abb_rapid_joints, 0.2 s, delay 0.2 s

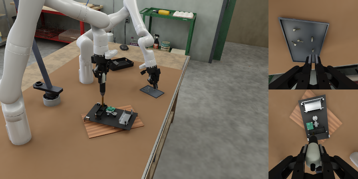R joints 43 21 -10 93 5 65 -63, 344 8 245, 2 1 -100, -14 -99 -1, 30. L joints -51 57 -59 113 80 35 142, 558 404 45, 34 -10 -94, 28 96 0, 8. Camera 830 -972 829, -25 82 -51, 94 33 6
T_ROB_R: MoveAbsJ [43.2,21.1,-10.2,92.8,5.0,65.5,-62.6], vmax, fine, tool0;
T_ROB_R: g_MoveTo 30.3;
T_ROB_L: MoveAbsJ [-51.4,56.8,-58.9,112.6,80.4,35.1,141.7], vmax, fine, tool0;
T_ROB_L: g_MoveTo 7.8;

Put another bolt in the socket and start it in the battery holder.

T_ROB_R: MoveAbsJ [43.2,21.4,-10.1,93.3,5.1,64.7,-62.6], vmax, fine, tool0;
T_ROB_R: g_MoveTo 20.7;
T_ROB_L: MoveAbsJ [-51.5,56.8,-58.9,112.6,80.4,35.1,141.7], vmax, fine, tool0;
T_ROB_L: g_MoveTo 8.9;
